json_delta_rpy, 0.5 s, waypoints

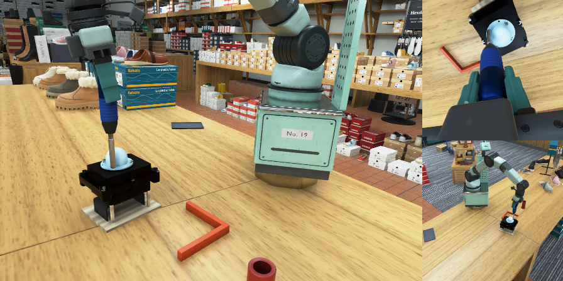R 384 339 283, -15 -13 -98, 64 -76 0, 34. Camera 81 870 389, 17 -93 -32, -98 -19 4

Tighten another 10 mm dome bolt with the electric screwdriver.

{"arm": {"position": {"x": -0.1, "y": 0.0, "z": -0.5}, "rotation": {"roll": 0.1, "pitch": 0.0, "yaw": 0.0}, "grip": 0.25}}
